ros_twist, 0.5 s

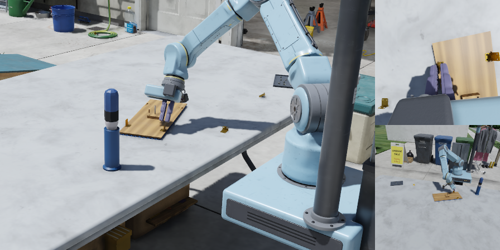R 547 -32 49, -15 50 -85, 92 38 7, 6. Base. Camera -468 1252 680, 55 -75 -37, -80 -60 4

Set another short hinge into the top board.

twist: {linear: {x: -0.001, y: 0.000, z: 0.015}, angular: {x: 0.00, y: 0.00, z: 0.00}}
gripper: {position: 0.008}
cmd_vel: {linear: {x: 0.000, y: 0.000}, angular: {z: 0.000}}
